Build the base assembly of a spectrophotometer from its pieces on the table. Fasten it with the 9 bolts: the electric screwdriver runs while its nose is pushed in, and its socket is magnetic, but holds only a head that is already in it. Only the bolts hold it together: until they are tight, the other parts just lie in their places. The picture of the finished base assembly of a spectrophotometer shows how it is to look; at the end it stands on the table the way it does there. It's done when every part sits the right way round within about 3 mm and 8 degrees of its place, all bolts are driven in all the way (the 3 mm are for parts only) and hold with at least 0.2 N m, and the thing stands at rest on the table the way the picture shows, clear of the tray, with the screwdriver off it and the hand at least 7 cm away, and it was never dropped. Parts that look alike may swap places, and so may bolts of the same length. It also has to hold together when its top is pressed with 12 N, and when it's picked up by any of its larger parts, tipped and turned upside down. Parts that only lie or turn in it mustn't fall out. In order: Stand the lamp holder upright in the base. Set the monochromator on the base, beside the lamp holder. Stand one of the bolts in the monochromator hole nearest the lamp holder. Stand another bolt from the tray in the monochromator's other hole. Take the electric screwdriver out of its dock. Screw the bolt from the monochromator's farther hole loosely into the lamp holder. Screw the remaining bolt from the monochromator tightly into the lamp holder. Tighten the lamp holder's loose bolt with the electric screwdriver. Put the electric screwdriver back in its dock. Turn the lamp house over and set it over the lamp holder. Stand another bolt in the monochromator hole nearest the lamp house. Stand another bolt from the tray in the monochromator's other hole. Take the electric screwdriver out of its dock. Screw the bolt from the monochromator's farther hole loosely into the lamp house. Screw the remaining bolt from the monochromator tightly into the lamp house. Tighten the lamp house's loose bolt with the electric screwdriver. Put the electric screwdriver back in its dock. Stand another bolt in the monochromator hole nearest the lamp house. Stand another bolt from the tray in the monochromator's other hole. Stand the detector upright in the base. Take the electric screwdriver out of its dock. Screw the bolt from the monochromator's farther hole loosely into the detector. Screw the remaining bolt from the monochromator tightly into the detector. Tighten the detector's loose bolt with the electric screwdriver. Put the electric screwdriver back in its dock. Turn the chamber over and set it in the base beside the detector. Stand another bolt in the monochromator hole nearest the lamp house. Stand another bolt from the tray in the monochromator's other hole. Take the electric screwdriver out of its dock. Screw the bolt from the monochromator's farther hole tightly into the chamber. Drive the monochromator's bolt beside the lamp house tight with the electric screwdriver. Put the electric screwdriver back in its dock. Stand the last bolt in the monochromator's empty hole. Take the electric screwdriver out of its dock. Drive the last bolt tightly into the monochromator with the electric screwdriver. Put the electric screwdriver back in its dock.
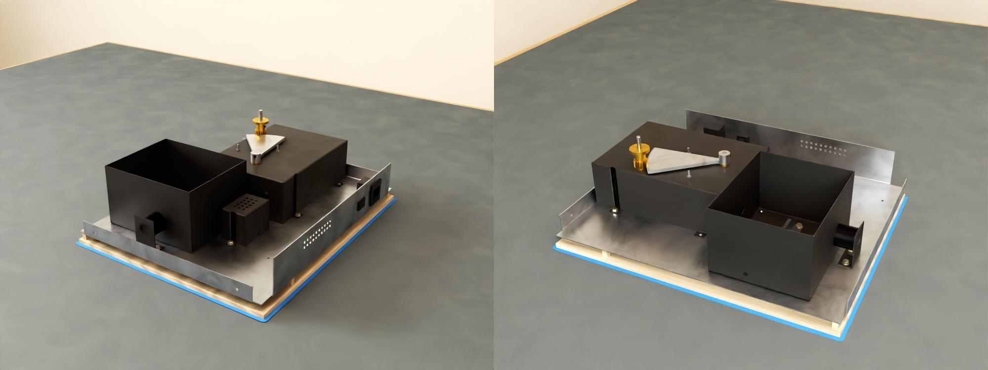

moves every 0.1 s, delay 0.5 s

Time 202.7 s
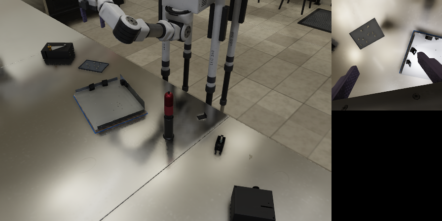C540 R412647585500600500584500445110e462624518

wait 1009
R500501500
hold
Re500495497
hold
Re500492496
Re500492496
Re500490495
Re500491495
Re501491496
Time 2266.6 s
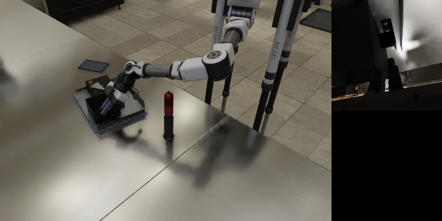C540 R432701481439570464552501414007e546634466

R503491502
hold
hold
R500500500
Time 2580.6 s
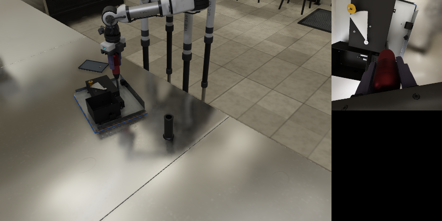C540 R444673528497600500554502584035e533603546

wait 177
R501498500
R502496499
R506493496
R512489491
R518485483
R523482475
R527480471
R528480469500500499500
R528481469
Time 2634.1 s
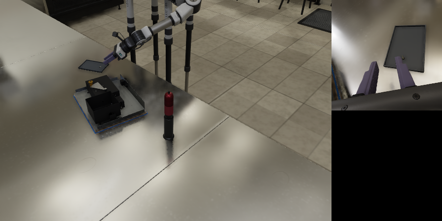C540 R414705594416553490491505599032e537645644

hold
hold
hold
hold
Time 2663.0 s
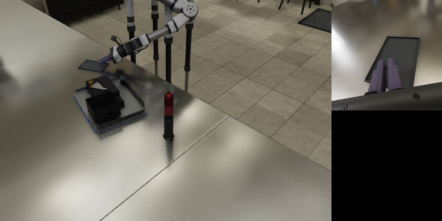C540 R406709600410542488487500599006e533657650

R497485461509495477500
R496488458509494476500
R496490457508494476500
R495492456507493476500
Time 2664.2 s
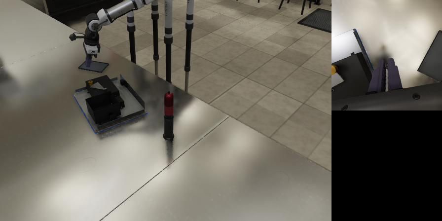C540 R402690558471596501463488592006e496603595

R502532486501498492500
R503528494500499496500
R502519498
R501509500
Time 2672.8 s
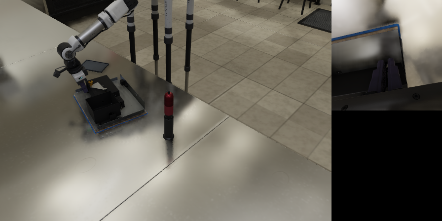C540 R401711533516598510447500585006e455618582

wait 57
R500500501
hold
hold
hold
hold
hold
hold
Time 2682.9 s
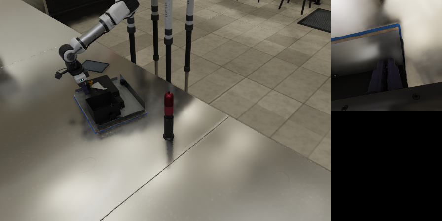C540 R402714534515598510447500585006e456621583

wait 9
R500500500500500500514
R500500500500500500506
hold
hold
hold
hold
hold
hold
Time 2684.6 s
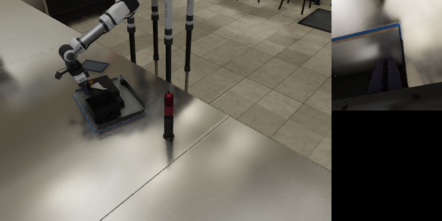C540 R402714534515598510447500585011e456620583

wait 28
R500499500
R500495500e499492500
R500491500
R500492500
hold
hold
hold
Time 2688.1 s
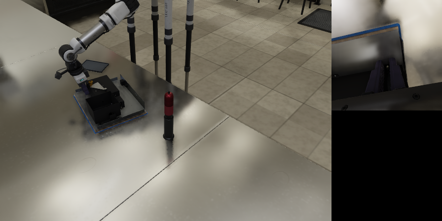C540 R402714534515598510447500585012e456620583

hold
hold
hold
hold
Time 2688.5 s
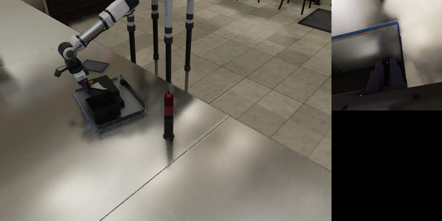C540 R402711534515598510447500585012e456617583

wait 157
R500499500
R499496499
R499490499
R498482499
R498475498
R498469498
R498466498
R499466499
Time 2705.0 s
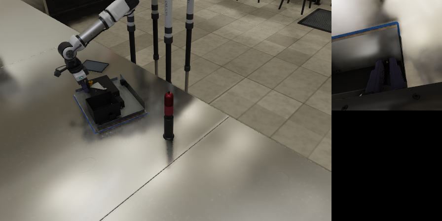C540 R402710533515598510447500585012e456617583

R500470500
R500478500
R500488501
R500495500
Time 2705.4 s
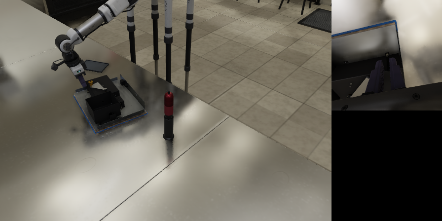C540 R401700533515598510447500585012e456611583

R500499500
hold
hold
hold
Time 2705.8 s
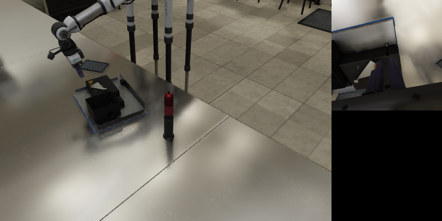C540 R401687533515598510447500585012e458604584

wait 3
B501502500
B503506500
B507513500
B511520500
B515526500
B517530500
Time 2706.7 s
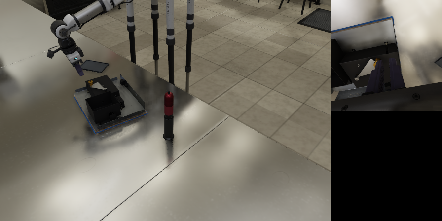C540 R401686533515598510447500585012e458604584

B519534500
B521537500
B522540500
B522540499
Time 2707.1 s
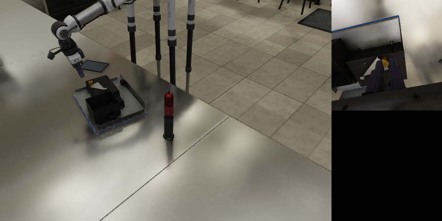C540 R403686528515598510447500585012e460604579

B522539499
B521538500
B519535500
B517531500
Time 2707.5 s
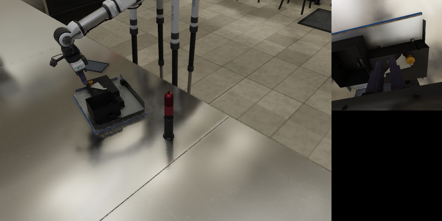C540 R411686512515598510447500585012e468604564

B514526500
B511520500
B508514500
B504508500
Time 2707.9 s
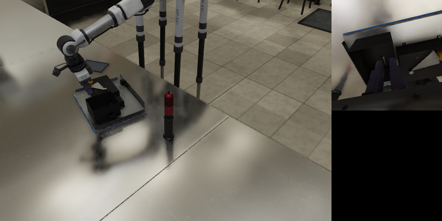C540 R419686495515598510447500585012e476604546

hold
hold
hold
hold
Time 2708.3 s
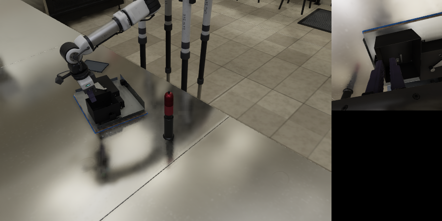C540 R425686482515598510447499585012e482604534

hold
hold
hold
hold
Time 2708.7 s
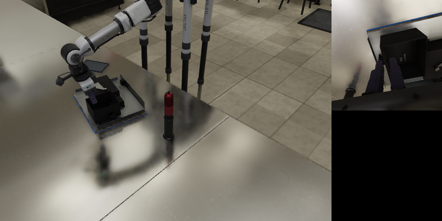C540 R426686481515598510447499585012e483604532

hold
hold
hold
hold
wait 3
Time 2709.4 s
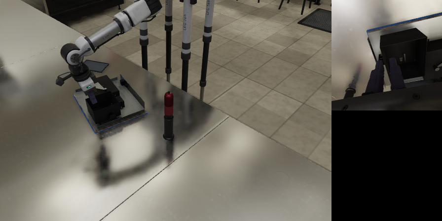C540 R426686481515598510447500585012e483604532

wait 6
R504497499
R509494498500500501540
R518488495499501501540
R527483493499501502540
R534479492499501502540
R539478491499501502540
R542478490499501502528
R543478489499501503500
R542480489499501503500
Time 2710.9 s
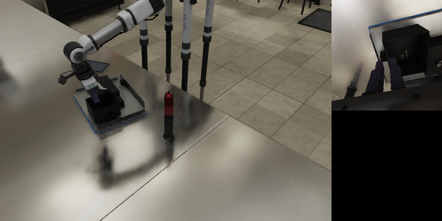C540 R430683480514599509448500585013e487602532

R541483489499501502500
R541484490499501502500
R541483490499502502500
R542483490498502502500
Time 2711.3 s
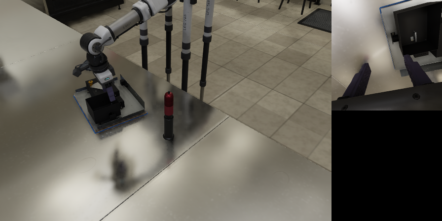C540 R447674476511599507449500586070e501595536

R544485489498501502500
R545486489499501503500
R545488489499501503500
R543491490498501502500
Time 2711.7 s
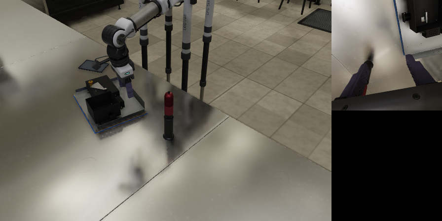C540 R463667472508600505451499587070e513592541

R539493490498501502500
R530496492
R519498496500501501500
R509499498
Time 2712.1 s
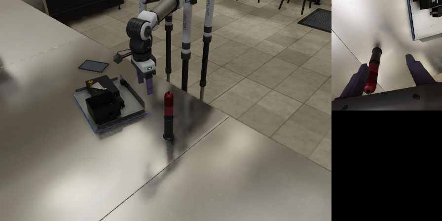C540 R484659467503600502453500588070e522590546

hold
hold
hold
R500500500
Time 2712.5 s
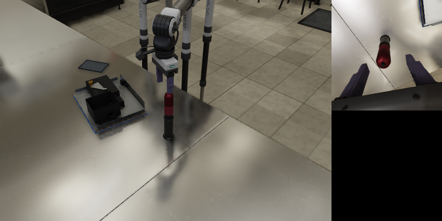C540 R501655463500600500454500589070e528592550

hold
hold
hold
hold
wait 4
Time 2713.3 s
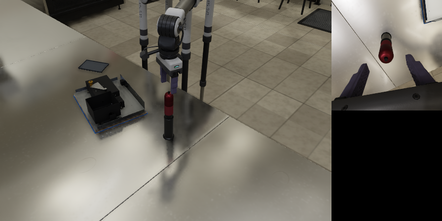C540 R504655463500600500455500589070e529592550

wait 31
R500502500
R500505500
R501511500499500501500
R502517500
R502524499
R500530499
R498533499
R499531500
R500524500
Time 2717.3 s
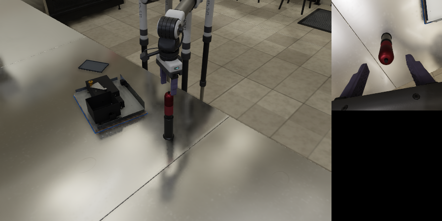C540 R504658463499600500455500589070e529593550

R500517500
R500510500
R500505500
hold
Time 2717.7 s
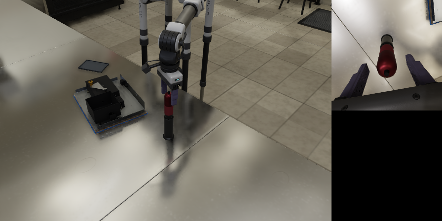C540 R504668463499600499455500589070e530599549

hold
hold
hold
hold
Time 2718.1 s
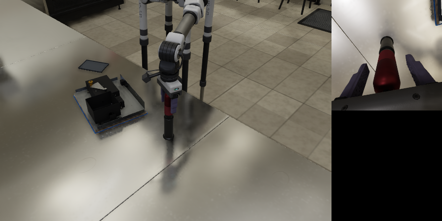C540 R504678462499600499455500589070e531603548

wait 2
R500500500500500500460
R500500500500500500460
R500500500500500500460
R500500500500500500460
R500500500500500500460
R500500500500500500461
hold
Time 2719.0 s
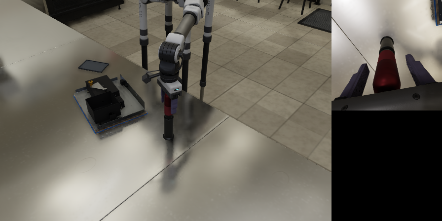C540 R504678462499600499455500589070e531603548

hold
hold
hold
hold
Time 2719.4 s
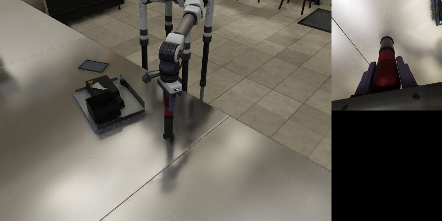C540 R504678462499600499455500589036e531603548

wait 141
R500496500
R500491500
R500480500
R501470499
R501464499
R500462500
R500461501e495479503
R500462501
R495466504500501500500
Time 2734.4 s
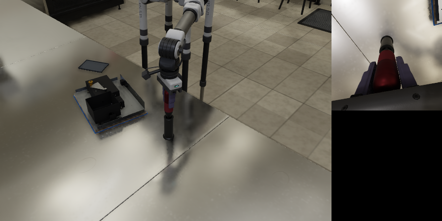C540 R504673462499600499455500589036e531601548

R489473509500502500500
R481483515500505499500e504492506
R473490519500507500500e507499505
R467496523501508500500e508506503
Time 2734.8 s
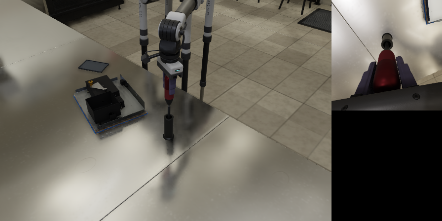C540 R504657462499600499455500589036e529594550

R465498524501508500500
R464499525500508500500
R464499526500509500500e501498502
R464499527501509500500e502508498
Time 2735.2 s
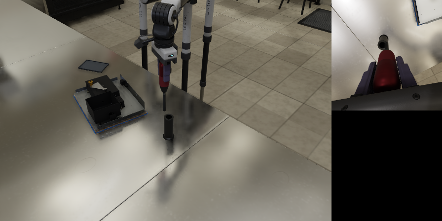C540 R498647467500600499460501592036e529588552

R464500526501509500500
R464500525500509500500e496504496
R465499524500509500500
R465500524501509500500
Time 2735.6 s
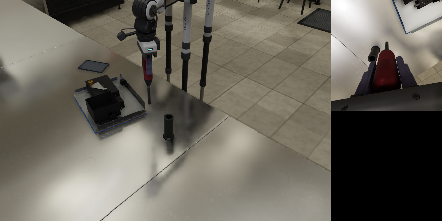C540 R482646478500600499471501596036e532588554

R464501524501509500500
R463501525500508500500
R464500526500508500500
R464499526500509500500
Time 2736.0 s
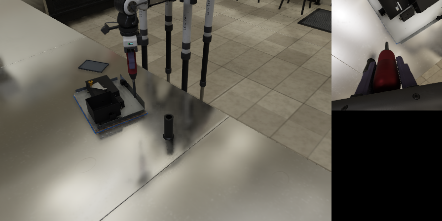C540 R466647489500600500485500599036e531590552

R464499525500509500500
R464499525501509500500
R464499525501509500500
R465500525500509500500e478510486
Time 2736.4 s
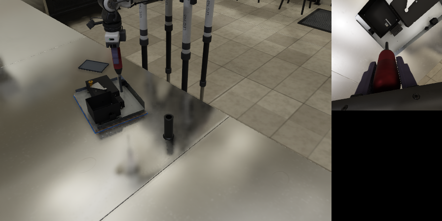C540 R450647499501600500498500600036e526589549

R465500526500509500500
R465501526501509500500e474507488
R465501526501508500500
R466504524500508500500
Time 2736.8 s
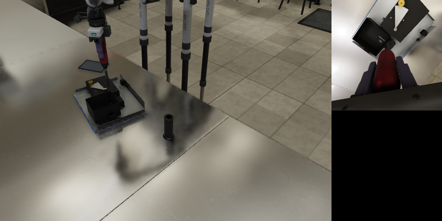C540 R434648510501600501512499599036e518588545

R467509522500508500500
R472517519500507500500
R477524516500506500500
R484528512501504501500
